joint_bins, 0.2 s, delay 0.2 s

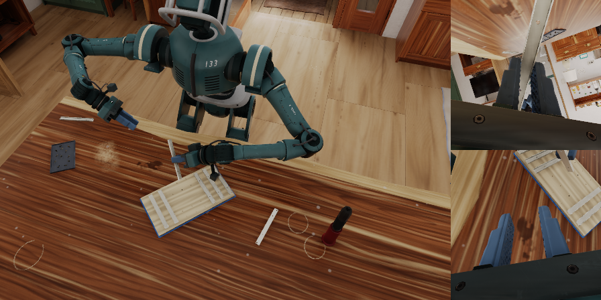R joints 63 82 -61 127 -49 60 -87, 337 -173 190, -1 80 -61, 86 31 40, 29. L joints 56 49 -64 117 -76 48 107, 396 20 135, 1 -86 -50, 83 -27 48, 13. Torso joints 299. Base. Camera 978 407 1072, -57 -20 -80, -32 95 -1

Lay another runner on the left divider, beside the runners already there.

146 113 123 138 91 182 176 68 151 107 110 112 106 178 140 17 127 128 128 128
